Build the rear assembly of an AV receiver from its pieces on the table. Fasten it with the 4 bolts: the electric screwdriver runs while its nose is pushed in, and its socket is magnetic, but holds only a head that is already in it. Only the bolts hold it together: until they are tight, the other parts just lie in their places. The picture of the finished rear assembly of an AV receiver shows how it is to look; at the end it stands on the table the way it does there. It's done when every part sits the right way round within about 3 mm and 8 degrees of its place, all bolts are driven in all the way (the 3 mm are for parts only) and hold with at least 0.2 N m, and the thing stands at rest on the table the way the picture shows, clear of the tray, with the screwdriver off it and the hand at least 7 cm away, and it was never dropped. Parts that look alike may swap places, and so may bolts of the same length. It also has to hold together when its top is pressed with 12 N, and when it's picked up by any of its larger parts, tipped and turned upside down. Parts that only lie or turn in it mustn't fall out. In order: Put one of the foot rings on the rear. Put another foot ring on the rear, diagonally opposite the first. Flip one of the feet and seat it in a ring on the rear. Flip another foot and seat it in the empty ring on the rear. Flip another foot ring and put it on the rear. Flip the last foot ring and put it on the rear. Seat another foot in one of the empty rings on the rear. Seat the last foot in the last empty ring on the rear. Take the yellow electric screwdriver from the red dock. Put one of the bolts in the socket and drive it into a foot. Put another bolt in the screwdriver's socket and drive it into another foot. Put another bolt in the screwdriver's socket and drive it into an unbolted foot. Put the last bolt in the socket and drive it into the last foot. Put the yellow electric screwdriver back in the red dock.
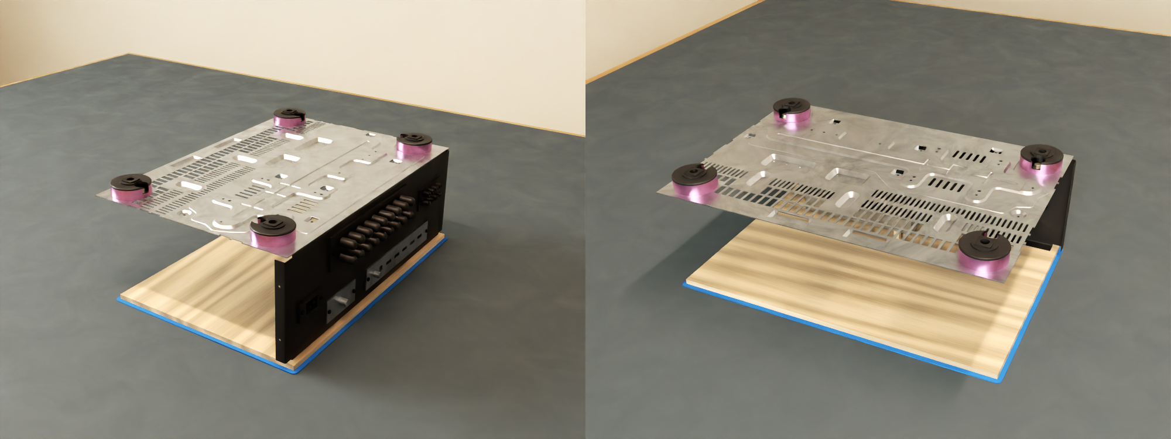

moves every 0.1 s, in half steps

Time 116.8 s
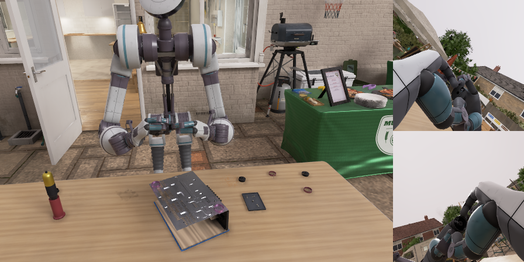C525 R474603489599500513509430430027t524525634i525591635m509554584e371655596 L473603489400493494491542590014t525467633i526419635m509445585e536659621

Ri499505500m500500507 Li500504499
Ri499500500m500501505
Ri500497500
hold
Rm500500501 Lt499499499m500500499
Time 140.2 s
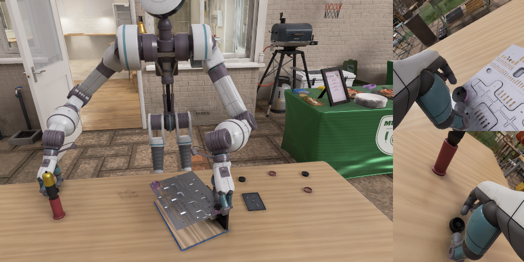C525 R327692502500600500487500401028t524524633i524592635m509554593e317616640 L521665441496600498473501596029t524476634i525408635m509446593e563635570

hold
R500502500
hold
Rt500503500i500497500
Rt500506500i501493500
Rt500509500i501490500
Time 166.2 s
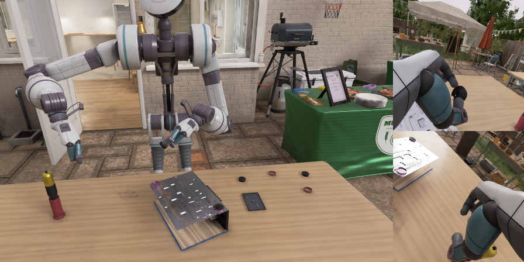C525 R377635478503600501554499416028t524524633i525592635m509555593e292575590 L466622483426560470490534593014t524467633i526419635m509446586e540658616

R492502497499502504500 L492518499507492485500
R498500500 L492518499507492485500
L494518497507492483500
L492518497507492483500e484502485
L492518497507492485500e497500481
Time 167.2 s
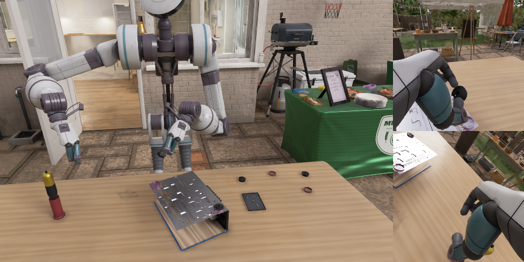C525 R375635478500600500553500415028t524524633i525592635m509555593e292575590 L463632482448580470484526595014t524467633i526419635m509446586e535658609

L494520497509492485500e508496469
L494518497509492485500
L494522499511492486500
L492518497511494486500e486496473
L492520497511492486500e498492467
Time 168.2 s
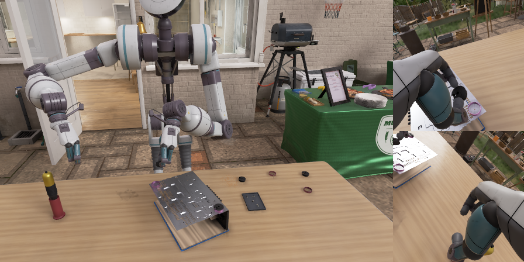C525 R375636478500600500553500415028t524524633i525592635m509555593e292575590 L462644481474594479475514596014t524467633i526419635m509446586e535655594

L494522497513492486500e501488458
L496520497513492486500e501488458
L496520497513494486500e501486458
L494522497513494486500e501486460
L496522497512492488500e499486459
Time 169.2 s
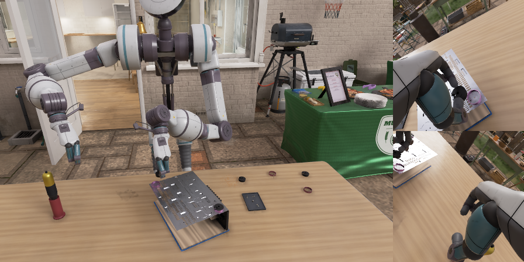C525 R375636478500600500553500415028t524524633i525592635m509555593e292575590 L461655481496600496465503594014t524467633i526419635m509446586e531651577

L498508498507496495500
hold
L500502500
hold
hold
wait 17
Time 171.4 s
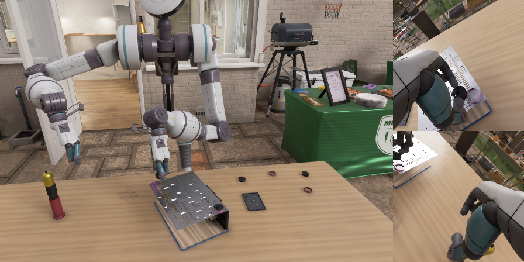C525 R375636478500600500553500415028t524524633i525592635m509555593e292575590 L461656481500600500463500593014t524467633i526419635m509446586e529650576

Lt501499500
hold
hold
L496502497t500499499m500500499
L494504497497500504500m500500498
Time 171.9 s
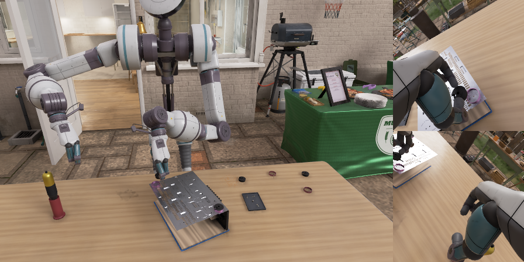C525 R375636478500600500553500415028t524524633i525592635m509555593e292575590 L460657480499600500463500593014t525467633i526419635m509446585e529650576

L491506494495500507500m500499497e503502509
L489510494494498511500t499500499
L485510493492498513500i500502500m500500499
L487514496492498513500m500501501
L489516496492498513500i500501500m500501502
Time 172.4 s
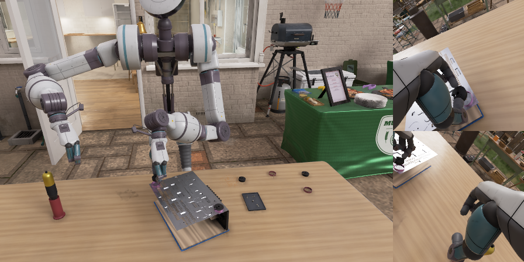C525 R375636478500600500553500415028t524524633i525592635m509555593e292575590 L457659479490599494462502592015t524468633i526419635m509446583e529652580

L492518497494500511500t501500500m500500503
L496516497494500509500
L500514500m500500502
L502510500
L502506500
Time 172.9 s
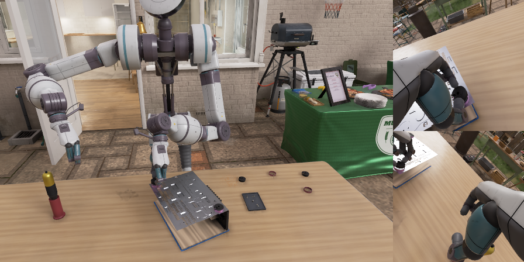C525 R375636478500600500553500415028t524524633i525592635m509555593e292575590 L456663478485598491461503592015t525468633i526419635m509446586e529653584

L504506501t499501500m500500501
L504506501
L504506501
L502504500t500499500i500501500
L502504502503500496500
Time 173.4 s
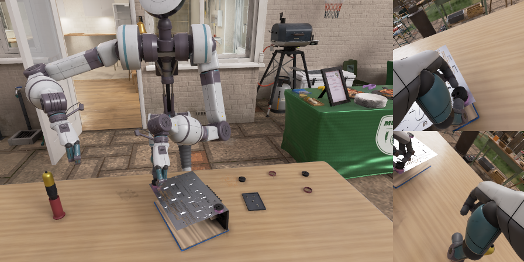C525 R375636478500600500553500415028t524524633i525592635m509555593e292575590 L457664478485598491461503592015t524469633i526420635m509446587e530654585

L500504502503500492500
L496502499504500489500t500499500
R500500500 L494502499504500487500i500502499e490492474
L492502499506500487500
L494502499506500491500t500499499
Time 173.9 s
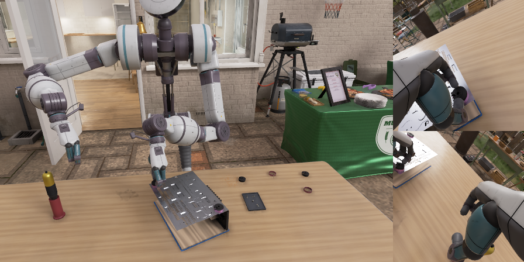C525 R375636478500600500553500415028t524524633i525592635m509555593e292575590 L456665479495600495461503592015t524468634i526420635m509446587e528652581

L496502499503500492500
L498500500
hold
Lt500499500i500501500
Lt500499500i500501500
Lt500501500i500499500
hold
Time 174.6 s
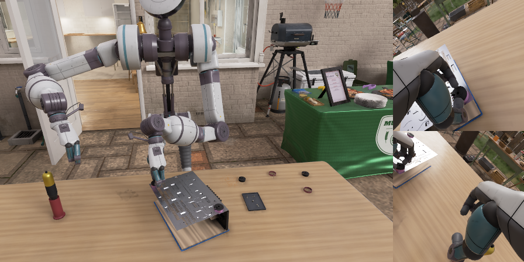C525 R375636478500600500553500415028t524524633i525592635m509555593e292575590 L456665479497600496461503592014t524468633i526420635m509446587e527652579

Lt500502500i500498500
Lt500502500
Lt500505500i499496500
Lt500507501i499491500m500500503
Li499491500m500500504
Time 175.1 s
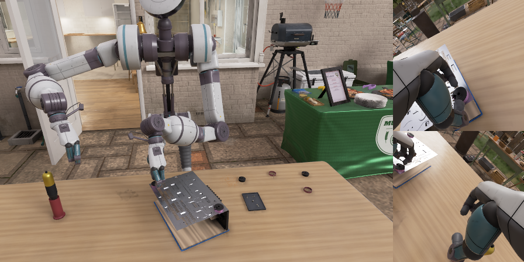C525 R375636478500600500553500415028t524524633i525592635m509555593e292575590 L456665479497600496461503592023t524473633i525415635m509446588e527652579

Lt500503500m500500504
Lt500500499m500500503
hold
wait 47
L500498500
L500492500
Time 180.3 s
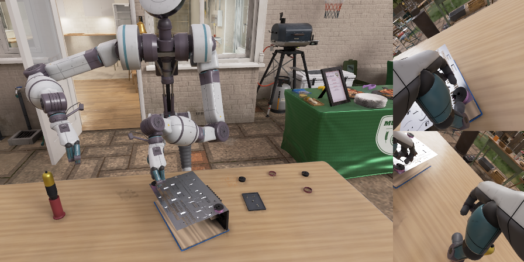C525 R375636478500600500553500415028t524524633i525592635m509555593e292575590 L456665479497600496461503592028t524476633i525408635m509446593e527652579

L502482500
L506474501
L519464507500502498500
L536456514502504498500
L559452523502506500500e552492503
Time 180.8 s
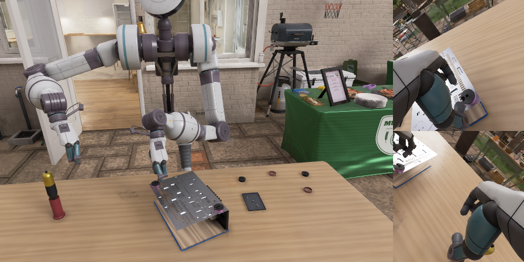C525 R375636478500600500553500415028t524524633i525592635m509555593e292575590 L459657480498600496463503593028t524476633i525408635m509446593e529651578

L576452530502508500500
L589454536500510500500
L595458539500510500500
L600466542502512498500e594484541
L602470542502512498500
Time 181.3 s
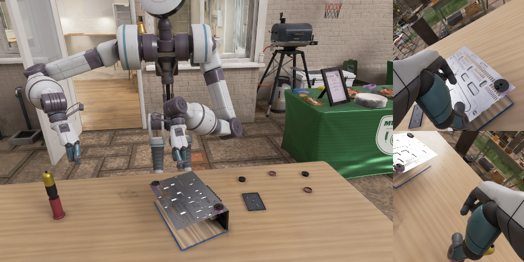C525 R375636478500600500553500415028t524524633i525592635m509555593e292575590 L481647489498600496471503596028t524476633i525408635m509446593e549649585

L604476543502510498500
L606482543502510500500e599474560
L606484541502510498500
L605486541502510498500
L605490541502510500500
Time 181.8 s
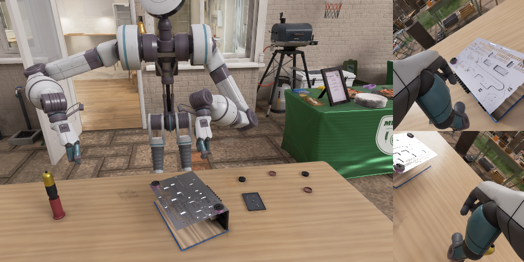C525 R375636478500600500553500415028t524524633i525592635m509555593e292574590 L505642498498600497479502598028t524476633i525408635m509446593e573642600

L604496543502510500500e600442591
L606500543500510500500
L606502543500510498500
L606510545502510498500
L604510545500510500500
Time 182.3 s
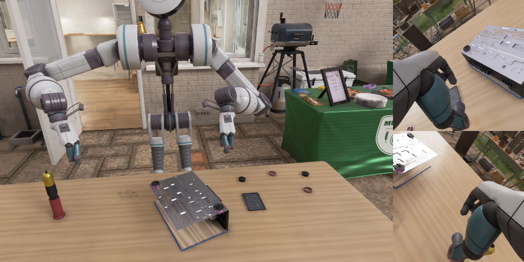C525 R375636478500600500553500415028t524524633i525592635m509555593e292575590 L534642510499600498489502599028t524476633i525408635m509446593e597625625

L602514544500510500500
L600516544500510500500
L598520542500510498500e529432599
L599522540500510498500e503460598
L596530541502510500500
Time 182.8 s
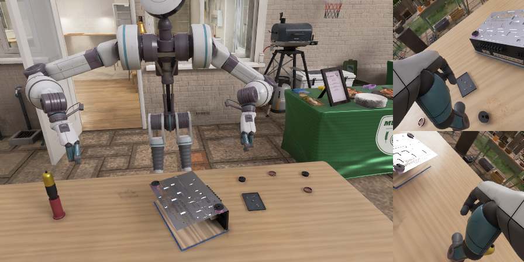C525 R375636478500600500553500415028t524524633i525592635m509555593e292575590 L556645520499600498497502600028t524476633i525408635m509446593e609605651

L601530540500510498500
L600536542502510498500e499454575
L598540542500510498500
L597544539500510500500
L594552541502510498500
